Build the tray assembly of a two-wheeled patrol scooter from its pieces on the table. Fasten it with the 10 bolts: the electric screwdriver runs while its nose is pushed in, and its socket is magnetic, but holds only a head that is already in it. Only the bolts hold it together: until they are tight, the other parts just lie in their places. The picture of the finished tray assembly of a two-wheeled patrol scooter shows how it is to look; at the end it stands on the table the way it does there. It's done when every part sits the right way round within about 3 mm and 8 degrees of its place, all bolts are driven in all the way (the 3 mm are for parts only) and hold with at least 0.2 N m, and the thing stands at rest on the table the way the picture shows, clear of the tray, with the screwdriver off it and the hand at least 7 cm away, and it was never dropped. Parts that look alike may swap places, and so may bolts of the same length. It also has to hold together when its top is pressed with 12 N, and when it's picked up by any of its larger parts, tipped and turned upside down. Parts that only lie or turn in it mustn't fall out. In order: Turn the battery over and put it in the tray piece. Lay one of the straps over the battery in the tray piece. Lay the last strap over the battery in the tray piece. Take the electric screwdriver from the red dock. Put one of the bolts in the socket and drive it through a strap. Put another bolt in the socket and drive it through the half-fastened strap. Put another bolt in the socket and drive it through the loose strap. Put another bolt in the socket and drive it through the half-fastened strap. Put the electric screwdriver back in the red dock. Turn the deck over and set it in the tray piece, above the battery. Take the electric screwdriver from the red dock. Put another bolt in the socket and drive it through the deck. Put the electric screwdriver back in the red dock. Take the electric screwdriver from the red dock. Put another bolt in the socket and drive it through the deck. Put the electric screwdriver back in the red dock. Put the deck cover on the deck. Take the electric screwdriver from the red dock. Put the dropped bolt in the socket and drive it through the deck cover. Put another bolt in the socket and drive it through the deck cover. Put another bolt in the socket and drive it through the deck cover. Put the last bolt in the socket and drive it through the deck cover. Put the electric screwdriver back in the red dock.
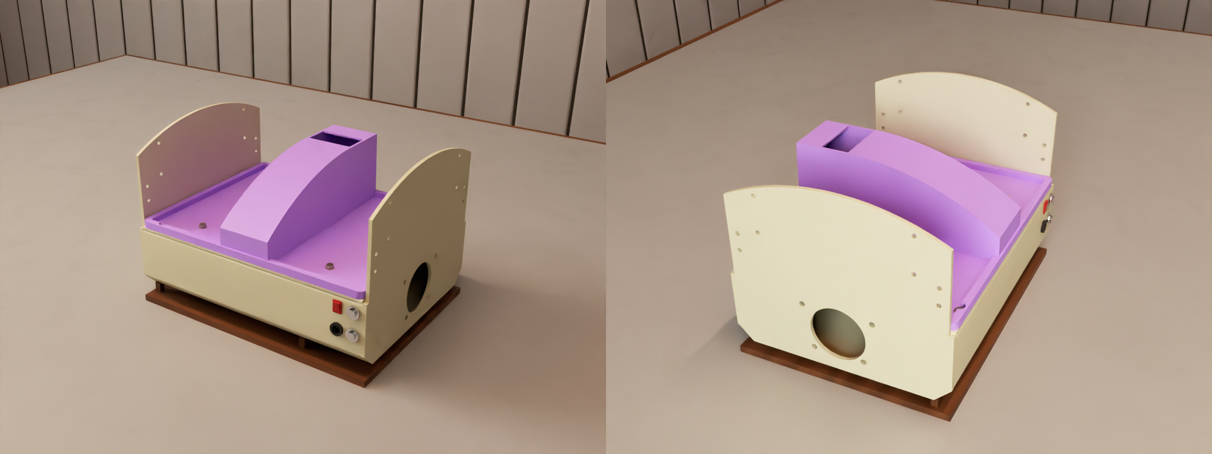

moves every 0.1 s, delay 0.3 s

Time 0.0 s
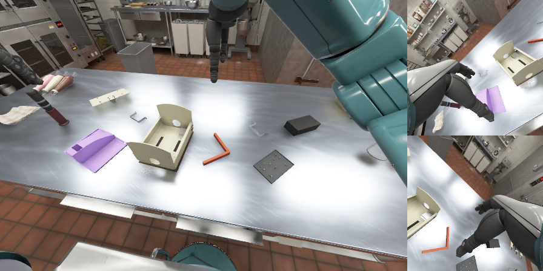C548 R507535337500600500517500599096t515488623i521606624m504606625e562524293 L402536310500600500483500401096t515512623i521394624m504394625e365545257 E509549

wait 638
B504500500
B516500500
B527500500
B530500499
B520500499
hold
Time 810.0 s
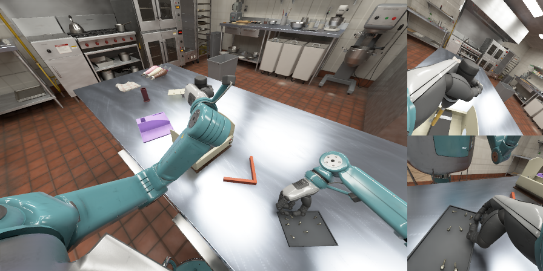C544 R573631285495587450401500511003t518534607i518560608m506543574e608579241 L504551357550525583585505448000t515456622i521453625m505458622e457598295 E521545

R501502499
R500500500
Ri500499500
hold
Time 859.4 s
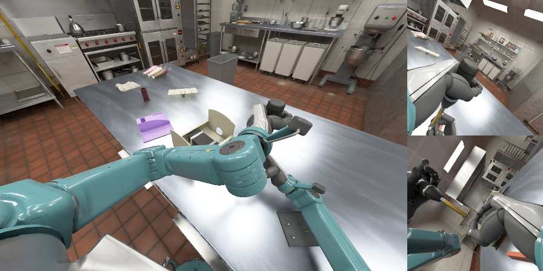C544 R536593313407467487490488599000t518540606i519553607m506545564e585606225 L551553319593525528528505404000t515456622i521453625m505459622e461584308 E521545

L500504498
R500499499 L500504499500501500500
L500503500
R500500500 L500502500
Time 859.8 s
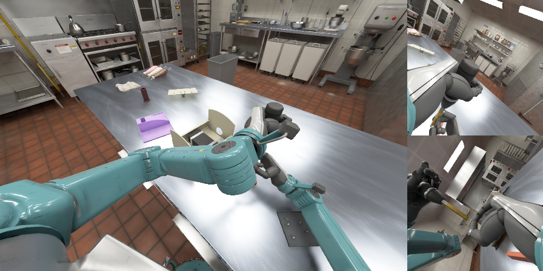C544 R536593313407467487490488599000t518540606i519553607m506545564e585606225 L551555317595525521521505402000t515456622i521453625m505459622e457586308 E521545

hold
L499501500
hold
hold
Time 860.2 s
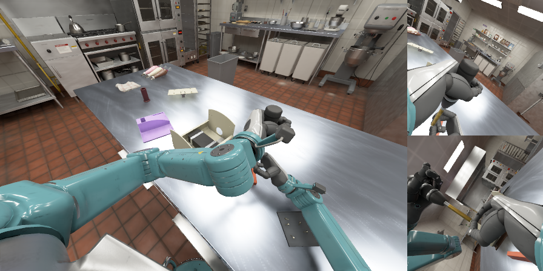C544 R536592313407467487490489599000t518540606i519553607m506545564e585606225 L551556317595524521520505402000t515456622i521453625m505459622e456587308 E521545

L500500499500500501500
L500500498
L501500498e501498502
hold
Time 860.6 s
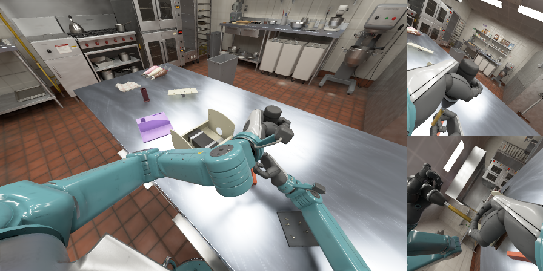C544 R536593313407467487490489599000t518540606i519553607m506545564e585606225 L551556317595524521520505402000t515456622i521453625m505459622e456587308 E521545

L501499501
hold
L500499501
hold
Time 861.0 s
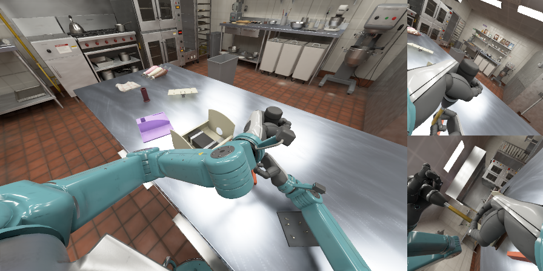C544 R536592313407467487490488599000t518540606i519553607m506545564e585606225 L551557316595525521520505402000t515456622i521453625m505459622e456586308 E521545

L499499501
L498499501
L498499500
L499499498
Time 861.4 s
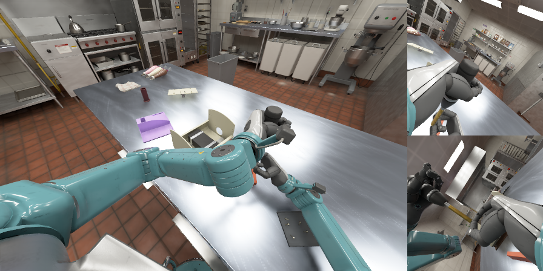C544 R536592313407467487490488599000t519540606i519553607m506545564e585606225 L551556317595525521520505402000t515456622i521453625m505459622e456586308 E521545

L500500498
hold
L501500500
L501500500
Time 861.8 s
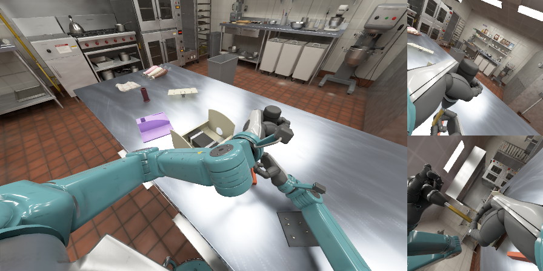C544 R536592313407467487490488599000t519540606i519553607m506545564e585606225 L551556317595524521520505402000t515456622i521453625m505459622e456586308 E521545

L501500500
L501500500
L501500501
L500500501
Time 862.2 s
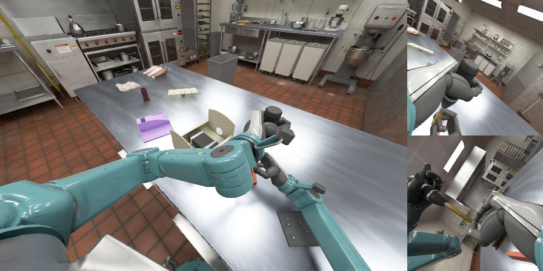C544 R536593313407467487490489599000t519540606i519553607m506545564e585606225 L551557317595525521520505402000t515456622i521453625m505459622e456586308 E521545

L498500500
L497500499
L498500499
L499500499
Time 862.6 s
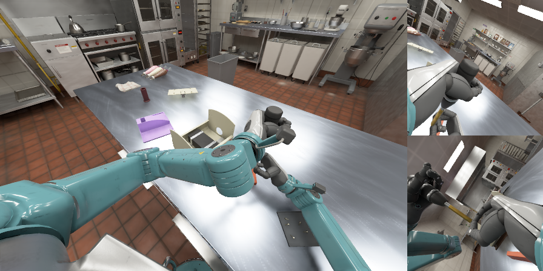C544 R536593313407467487490489599000t519540606i519553607m506545564e585606225 L551557317595525521520505402000t515456622i521453625m505459622e456586308 E521545

L500500499
hold
L501500499
L501500500
